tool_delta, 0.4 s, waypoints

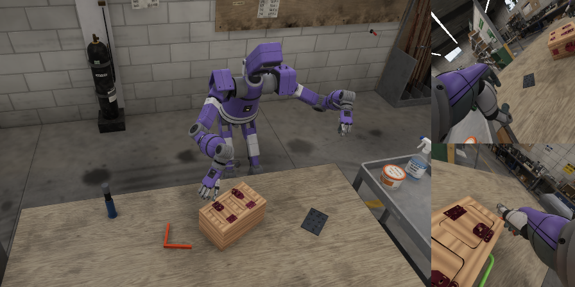R 26 1196 1041, 5 100 -4, -67 1 -75, 0, tips 64 96 79, 23 81 105, 5 84 111, -13 78 106. L 713 1090 1389, -5 94 -34, 16 34 93, 30, tips 16 -16 107, 16 -78 108, 6 -44 74, -10 -40 66. Base. Camera 1386, 2 64 77, 100 -3 0

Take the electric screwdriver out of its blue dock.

R500501499500500500500t500500500i499500500m500500500r500500500 L500501499t499501500i500500499m500500499r500500500 B500500500
